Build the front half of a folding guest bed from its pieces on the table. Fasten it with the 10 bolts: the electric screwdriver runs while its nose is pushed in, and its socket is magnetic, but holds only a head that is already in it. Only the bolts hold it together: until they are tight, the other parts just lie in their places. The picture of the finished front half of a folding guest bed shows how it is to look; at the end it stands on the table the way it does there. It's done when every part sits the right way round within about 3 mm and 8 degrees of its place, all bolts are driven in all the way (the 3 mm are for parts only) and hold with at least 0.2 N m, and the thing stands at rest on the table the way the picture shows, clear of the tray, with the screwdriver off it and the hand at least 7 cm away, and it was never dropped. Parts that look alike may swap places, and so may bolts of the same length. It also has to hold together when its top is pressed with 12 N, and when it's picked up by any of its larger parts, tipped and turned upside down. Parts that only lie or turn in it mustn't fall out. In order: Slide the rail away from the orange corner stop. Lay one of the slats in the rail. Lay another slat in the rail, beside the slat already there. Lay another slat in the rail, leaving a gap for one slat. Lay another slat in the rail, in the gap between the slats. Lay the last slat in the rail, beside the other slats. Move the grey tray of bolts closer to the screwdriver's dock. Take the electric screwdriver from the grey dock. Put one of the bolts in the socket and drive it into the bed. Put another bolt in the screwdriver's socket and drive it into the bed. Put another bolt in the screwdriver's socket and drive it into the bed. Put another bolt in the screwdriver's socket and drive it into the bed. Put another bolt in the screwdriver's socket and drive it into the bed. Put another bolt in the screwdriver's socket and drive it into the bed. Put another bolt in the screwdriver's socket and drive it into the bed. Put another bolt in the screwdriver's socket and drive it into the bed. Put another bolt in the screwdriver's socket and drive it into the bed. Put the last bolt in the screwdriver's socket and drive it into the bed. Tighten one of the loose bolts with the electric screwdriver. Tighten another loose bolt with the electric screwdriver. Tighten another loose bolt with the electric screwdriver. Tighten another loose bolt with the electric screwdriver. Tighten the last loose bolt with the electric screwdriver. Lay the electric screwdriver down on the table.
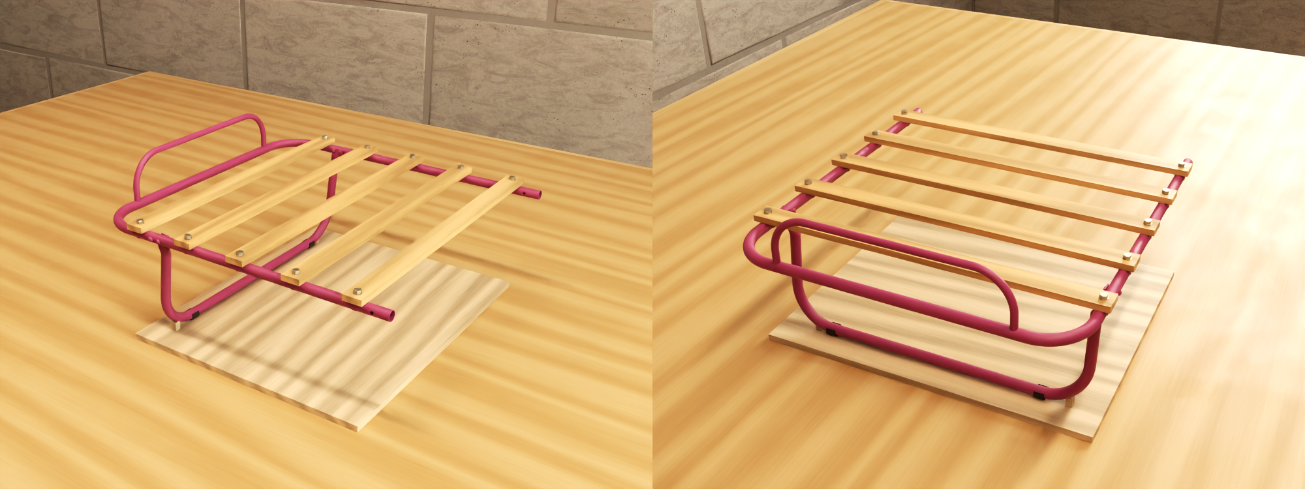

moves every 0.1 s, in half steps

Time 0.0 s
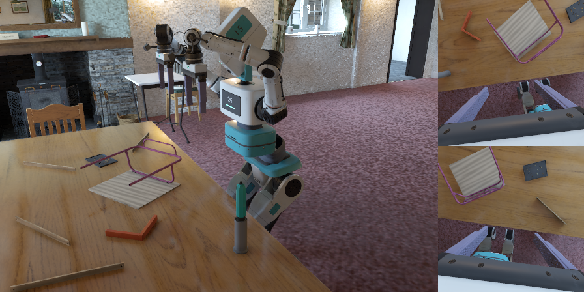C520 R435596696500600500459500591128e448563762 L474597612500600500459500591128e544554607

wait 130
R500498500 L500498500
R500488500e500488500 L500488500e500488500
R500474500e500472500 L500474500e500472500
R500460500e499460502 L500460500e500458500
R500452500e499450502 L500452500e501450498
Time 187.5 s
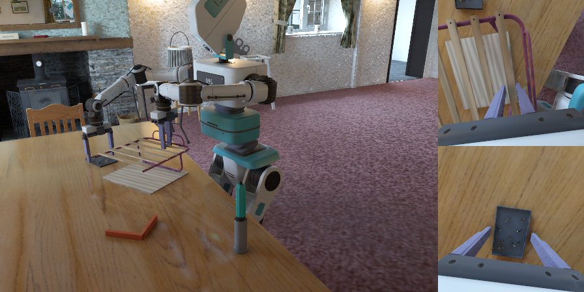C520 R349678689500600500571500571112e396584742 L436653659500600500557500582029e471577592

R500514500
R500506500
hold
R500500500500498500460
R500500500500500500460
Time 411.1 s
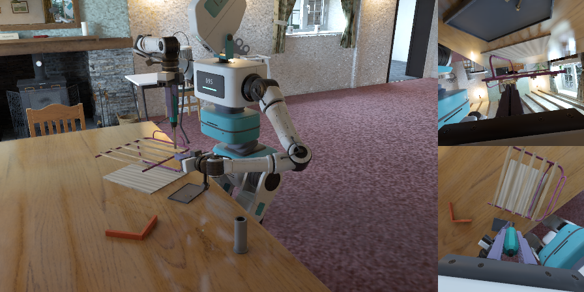C520 R451603614500600500540500591028e417543681 L452646614441515580420500441002e566632569

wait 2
R504504498
R507510497
R507512497
R504510498
R501508498
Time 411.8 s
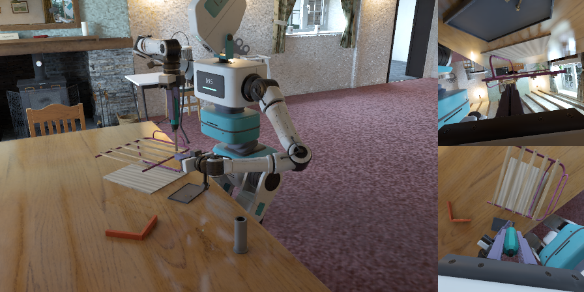C520 R452606613500600500540500591028e417544680 L452646614441515580420500441002e566632569

R501504498
hold
R502500501
R500502500
R500502500
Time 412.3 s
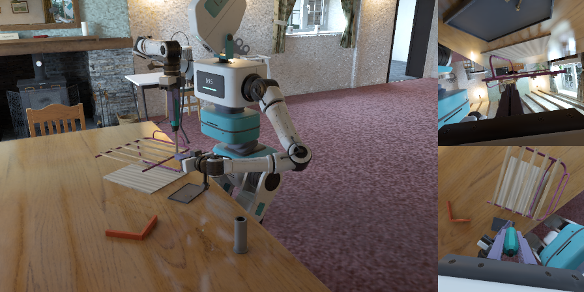C520 R452607613500600500540500591028e417544679 L452646614441515580420500441002e566632569

R500504500
R502506501
R500508500
R499510502
R499512502
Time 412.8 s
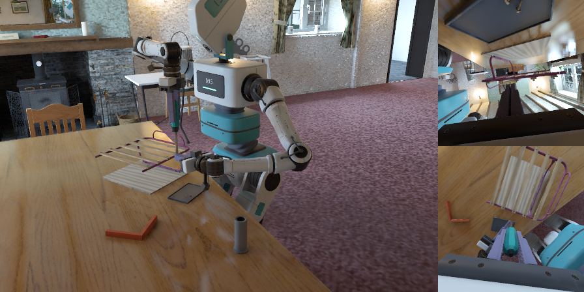C520 R452608613500600500540500591028e416545679 L452647614441516579420501441002e566632569

R502512501
R502510501
hold
R500502500
R500496500
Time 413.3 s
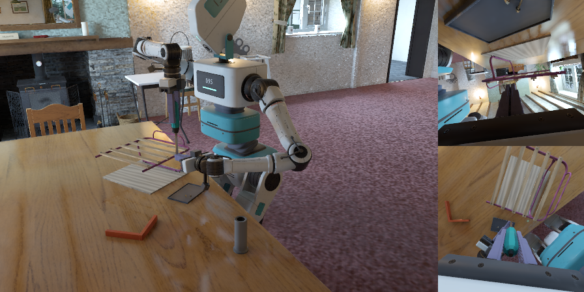C520 R452609613500600500540500591028e416545679 L452647614442516579420500441002e566631569

R500496500
L500496500
hold
hold
hold
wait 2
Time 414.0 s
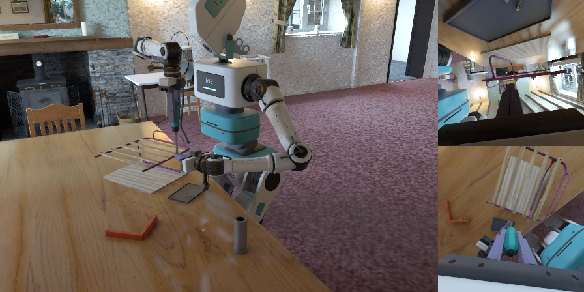C520 R452608613500600500540500591028e416545679 L452646614441516579420500441001e566631569

hold
L500500500500500500514
L500500500500500500512
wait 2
R500492500 L503500495
R499476502 L514498483
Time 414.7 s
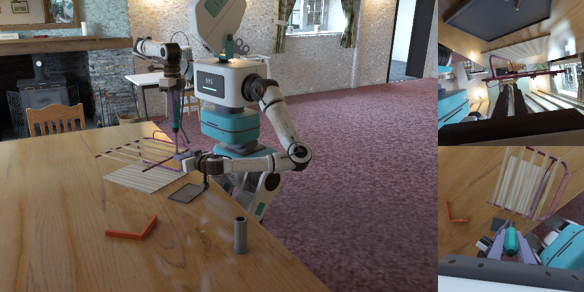C520 R452609613500600500540500591028e416545679 L452646614441516579420500441013e566631568

R489466509 L520502470494500498500
R464474531 L518510466480502494500
R441488554e463496565 L512518472467504485500
R431494567 L507526478459504479500
R430496571 L506530480456504480500
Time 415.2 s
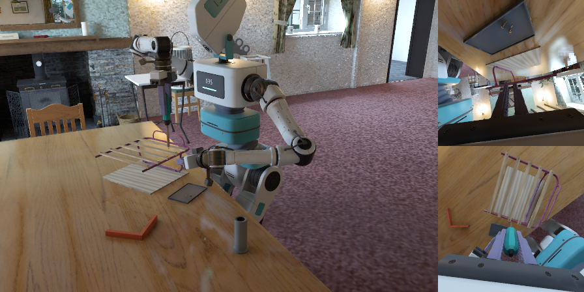C520 R441603624500600500541500591028e409543692 L456650606446539575418495443013e568622562

R430498571 L506528477453506480500
R428500570 L506528477454506479500
R426500573e474514584 L506526477455506477500
R426500573 L506526477455508477500
R425500568 L507524476455510477500
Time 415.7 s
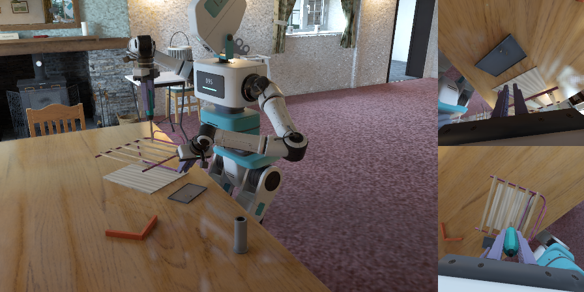C520 R421604644500600500540500591028e401548716 L457657600462576552413489452013e557616555

R425502565 L507524476456510475500
R427502569 L508524474456510475500
R430502571e500522575 L510522475456510475500
R430500571 L510520475457510474500
R431500567 L509522472462510474500
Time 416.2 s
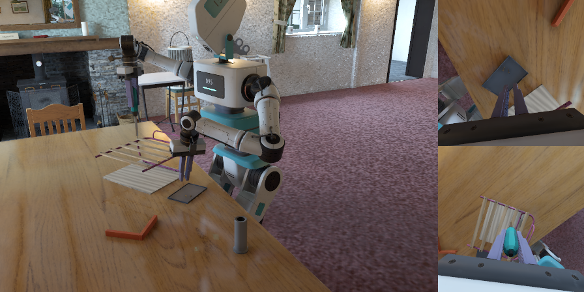C520 R401605663500600500540500591028e399556737 L460664593486597518407494464013e537616553

R440504556 L507528476468510476500
R456510543 L506532485476508482500e453492505
R477516523 L503532492487504491500e479488498
R493520507 L502526497
R500512500 L503514499
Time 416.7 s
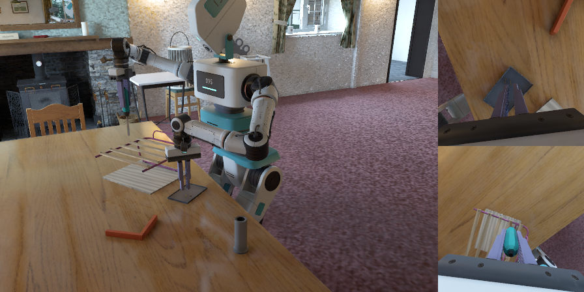C520 R390608673500600500540500591028e400561745 L461672589500600500405500470013e527615554

L500504500
R500498500
hold
hold
hold
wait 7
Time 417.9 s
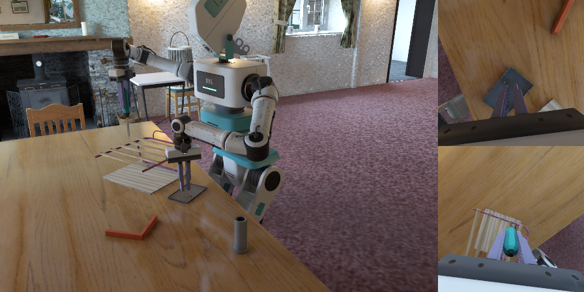C520 R390609673500600500540500591028e400561745 L461672589500600500405500470013e527615554

hold
hold
R501502498
R503508495
R504512493
R503508495
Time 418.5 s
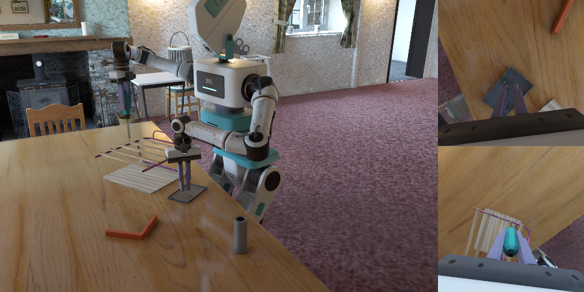C520 R391611672500600500540500591028e400562745 L461672589500600500405500470013e527615554

R501504498
R500502500
R500502500
R502502501
R502504501
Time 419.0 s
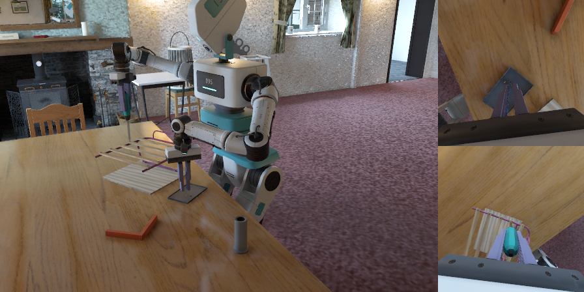C520 R391612672500600500540500591028e400562745 L461672589500600500405500470013e527615554

R500504500
R500504500
hold
hold
hold
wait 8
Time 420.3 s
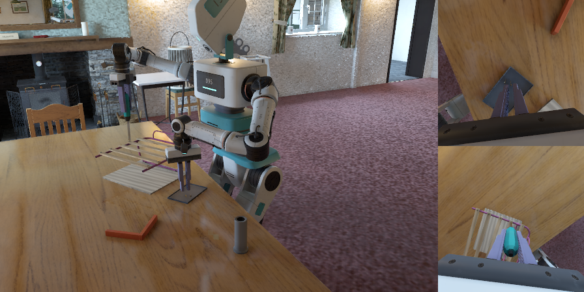C520 R391613672500600500540500591028e400563745 L461672589500600500405500470013e527615554

R502500501 L501506503500502500500
R502500504 L500518507500504500500
R502502504 L499526509500506500500
R501504503 L498526506
R498504499 L498522503
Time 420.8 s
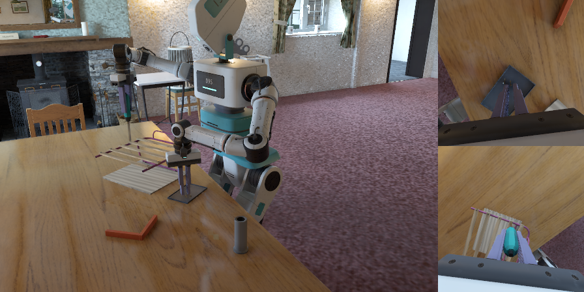C520 R391614673500600500540500591028e400563746 L461678591500600500404500473013e527617555

R495502497 L499516502
L502512501500502500487
R505502496
R507502500
R504502505
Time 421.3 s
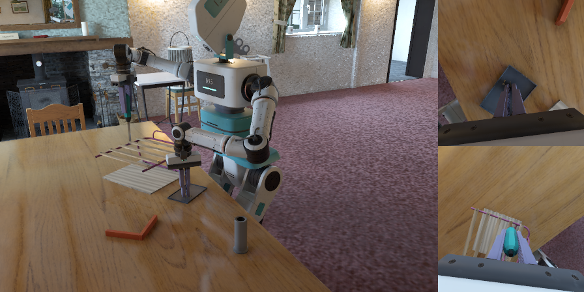C520 R392614672499600501540500591028e399563745 L461680591500600500403500474006e527618556

R498502506
R493502503e502496501
R495502497 L496500502
R500502493 L491500506
R505502496 L487500508
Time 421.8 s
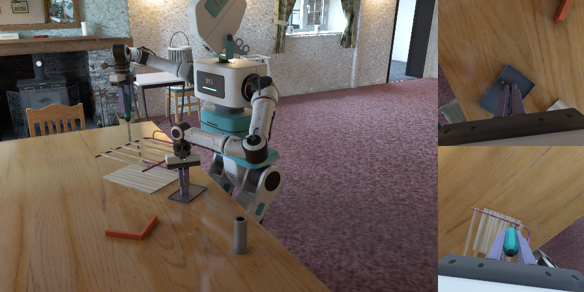C520 R391614672500600501540499591028e400562745 L460680592500600500403500474006e526618556

R505500503 L486500507
R501500506 L489498505500500500515
R495502504 L495500504499500502506
R494502501 L500500500
R498502496 L500500500500500500500
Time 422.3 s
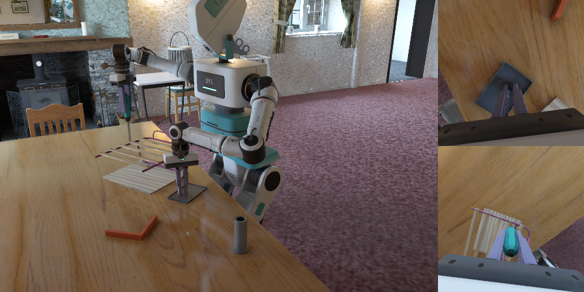C520 R391614673500600500540500591028e400563746 L458680593500600499403500474012e524618557

R503502495
R506502499 L500500500
R503502502 L501492498
R499502502 L501480498
L504472491500500500503
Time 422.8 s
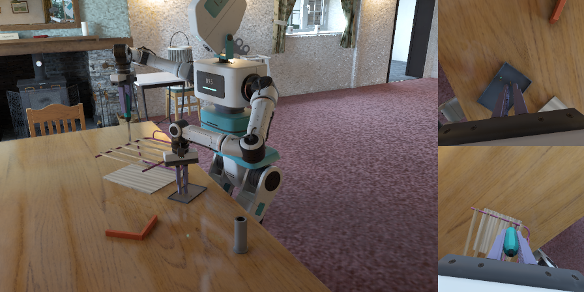C520 R391614673500600500540500591028e400563746 L458677592500600500403500474012e524617556

L508472474
R500500500 L508478467
L507486471500500500495
L504492483
L502496494
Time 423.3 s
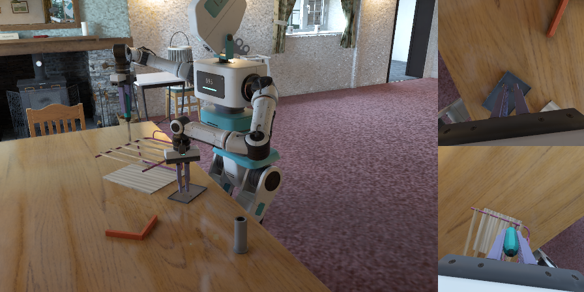C520 R391614673500600500540500591028e400563746 L460672586500600500403500474010e528614554

L499500497500500500504
hold
L500500500
hold
hold
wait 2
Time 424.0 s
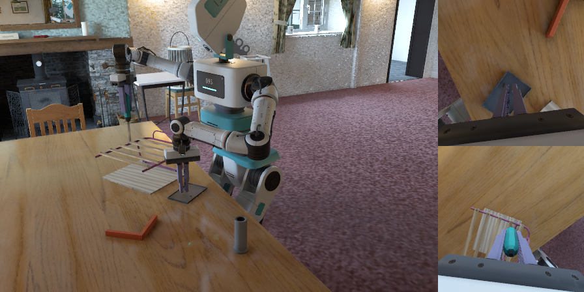C520 R391614673500600500540500591028e400563746 L460672586500600500403500474009e528614554

hold
R500502500
R500506500
R500510500
R498510499
hold
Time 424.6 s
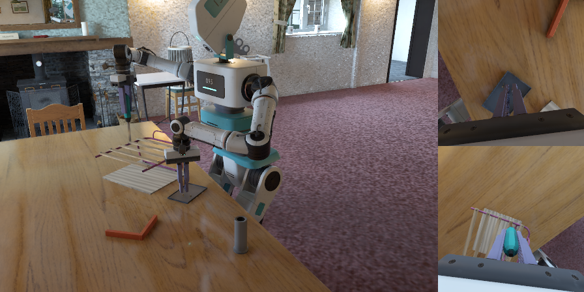C520 R391615672500600500540500591028e400563746 L460672586500600500403499474009e528614554

hold
R499508502
hold
hold
hold
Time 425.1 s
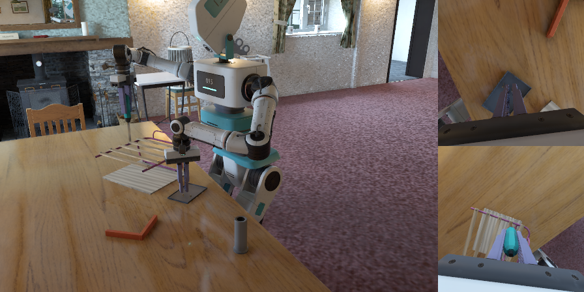C520 R391615673500600500540500591028e400563746 L460672586500600500403499474009e528614554

R500508500
hold
hold
R498502499
R498498499
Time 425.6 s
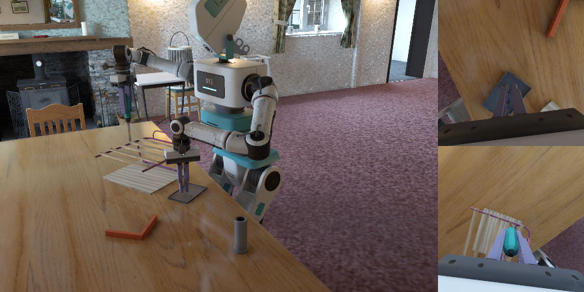C520 R391615672500600500540500591028e400563746 L460672586500600500403499474009e528614554

R500498500
hold
hold
hold
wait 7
R500504500 L499504502
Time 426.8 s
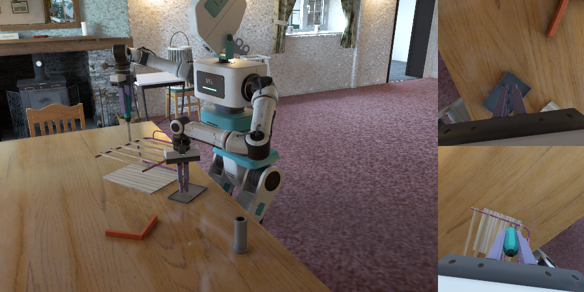C520 R391614672500600500540500591028e400563746 L460672586500600500403499474009e528614554

R500510500 L497516505500502500500
R500514500 L496526509500504500500
R500512500 L497528508500504500500
R500510500 L498524503500504500500
L498520503
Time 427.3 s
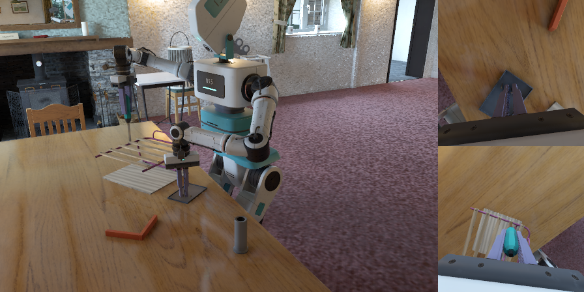C520 R392615672499600500540500591028e400563746 L459679587500600500403500477009e527616555

L499514502
hold
L500502500
L500502500500500500491
R498510499
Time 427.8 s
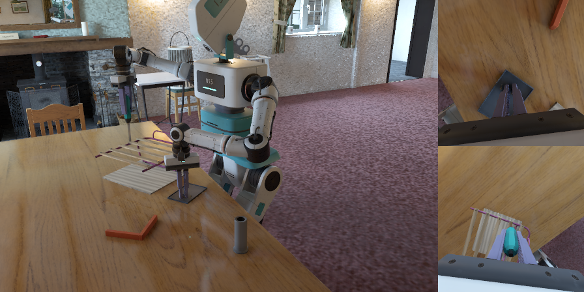C520 R392616672499600500540500591028e400563746 L459680587499600500403499477009e527617555

hold
hold
hold
R499508502
hold
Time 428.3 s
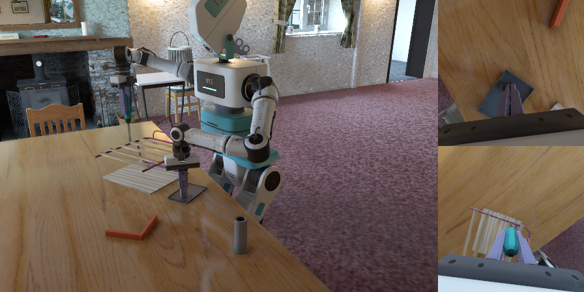C520 R391616672499600500540500591028e400563746 L459680588500600500403500477002e528617555

hold
R498510499
hold
hold
R499510502
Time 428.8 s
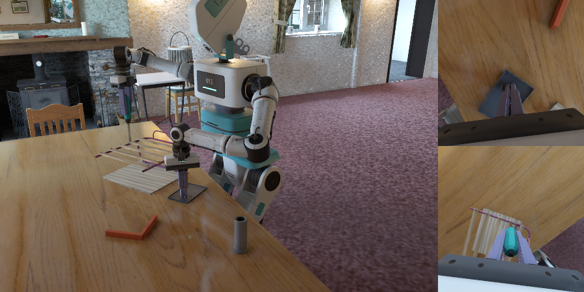C520 R391616672500600500540500591028e400564746 L459680588500600500403500477002e528617555

hold
hold
hold
hold
R499510502
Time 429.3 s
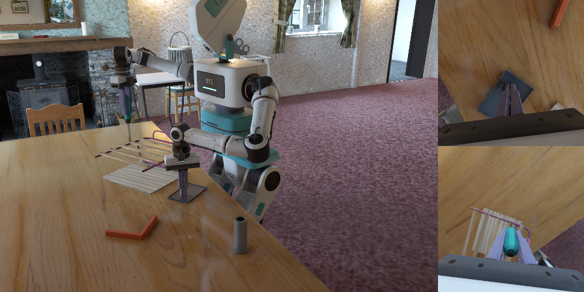C520 R391616673500600500540500592028e400564746 L459680587500600500403500477002e528617555

hold
hold
hold
hold
hold
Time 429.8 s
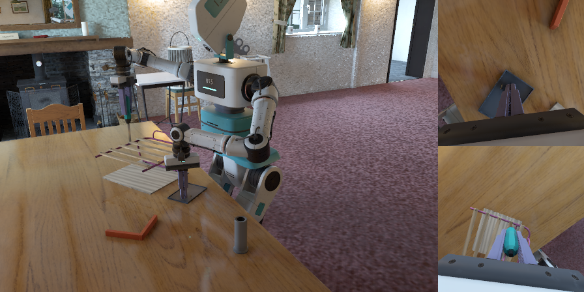C520 R391616673500600500540500591028e400564746 L459680587500600500403499477002e528617555

hold
hold
hold
hold
hold
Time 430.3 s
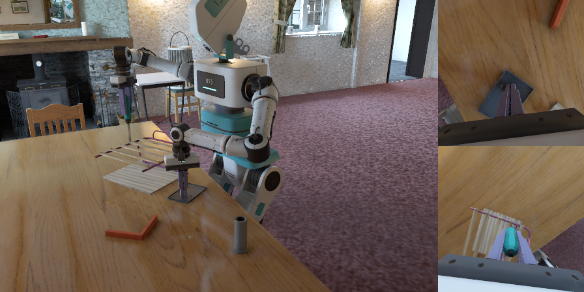C520 R391616673500600500540500591028e400564746 L459680587500600500403499477002e528617555

hold
hold
hold
hold
hold
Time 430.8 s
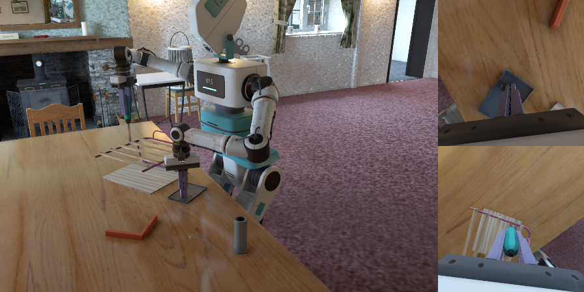C520 R391616673500600500540500591028e400564746 L459680587500600500403499477002e528617555

hold
hold
hold
hold
hold
